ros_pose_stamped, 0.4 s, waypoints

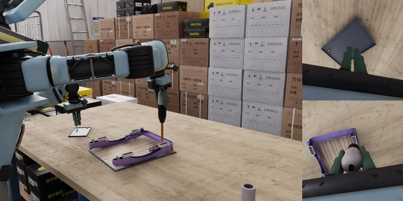R 621 -253 236, 21 -3 -98, -15 -99 0, 35. L 509 282 62, 8 3 -100, -99 11 -7, 8. Base. Camera -234 -1089 514, 67 71 -22, 72 -69 -2
right_pose: {position: {x: 0.6208, y: -0.2530, z: 0.2365}, orientation: {x: 0.991, y: -0.076, z: 0.106, w: 0.006}}
right_gripper: {position: 0.0354}
left_pose: {position: {x: 0.5085, y: 0.2816, z: 0.0615}, orientation: {x: -0.669, y: 0.742, z: -0.013, w: 0.039}}
left_gripper: {position: 0.0076}
base: {forward: 0.0000, left: 0.0000, turn_left: 0.000}

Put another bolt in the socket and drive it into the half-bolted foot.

right_pose: {position: {x: 0.6199, y: -0.2525, z: 0.2383}, orientation: {x: 0.991, y: -0.080, z: 0.106, w: 0.007}}
right_gripper: {position: 0.0000}
left_pose: {position: {x: 0.5080, y: 0.3015, z: 0.0552}, orientation: {x: -0.828, y: 0.559, z: 0.031, w: 0.030}}
left_gripper: {position: 0.0079}
base: {forward: -0.0002, left: 0.0000, turn_left: 0.000}
